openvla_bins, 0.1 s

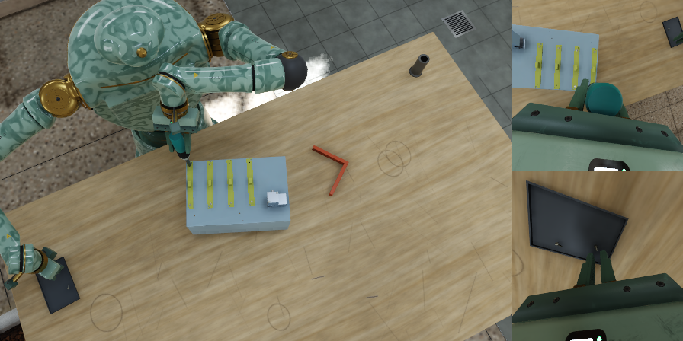R -624 300 1330, 0 31 95, -86 -48 16, 11. L -208 -63 1165, -3 72 69, -100 -8 4, 33. Base. Camera 1384, 0 -32 -95

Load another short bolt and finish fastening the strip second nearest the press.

127 129 129 128 129 131 26 129 127 129 128 128 128 1 128 128 128
